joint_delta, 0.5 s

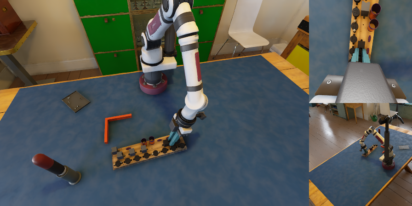R joints -11 42 107 -41 42 110, 400 7 38, 5 -29 -96, -99 -11 -2, 10. Camera 654 -95 614, -63 9 -77, 18 98 -3

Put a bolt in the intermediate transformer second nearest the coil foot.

R520454502518542460500
